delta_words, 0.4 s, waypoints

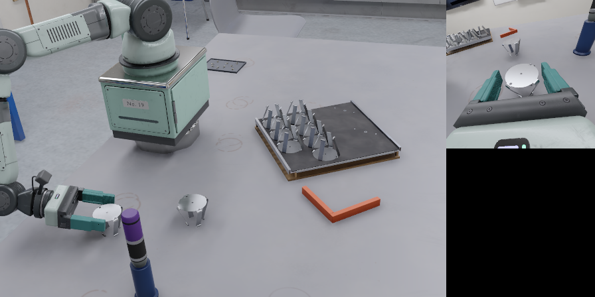R -325 755 981, 98 21 -6, -6 0 -100, 81. Camera 812, -4 52 85, 100 7 0

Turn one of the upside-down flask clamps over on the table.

R right 0 tipaway 0 close 6
